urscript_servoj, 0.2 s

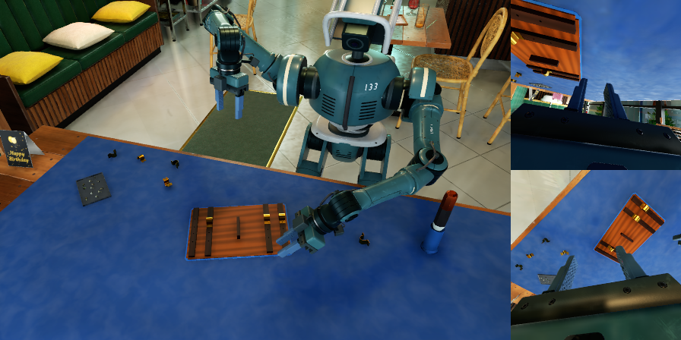R joints -7 130 32 105 -50 94 -125, 370 -324 1083, 8 -4 -100, 40 92 0, 67. L joints 80 7 -76 52 -83 53 147, 639 -84 855, 25 -67 -69, 94 35 0, 30. Torso joints 263. Base. Camera 1258 72 1663, -72 -26 -64, -32 95 -3
servoj([-0.1289, 2.2687, 0.5544, 1.8318, -0.8801, 1.6381, -2.1863]) # right
rq_move(100) # right
servoj([1.3912, 0.1253, -1.3309, 0.9137, -1.4442, 0.9233, 2.5664]) # left
rq_move(186) # left
set_torso([0.263])
set_base([0.000, 0.000, 0.0000])

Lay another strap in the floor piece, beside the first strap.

servoj([0.0362, 2.1640, 0.3699, 1.9844, -1.0167, 1.5550, -1.7807]) # right
rq_move(175) # right
servoj([1.3912, 0.1255, -1.3314, 0.9142, -1.4450, 0.9226, 2.5679]) # left
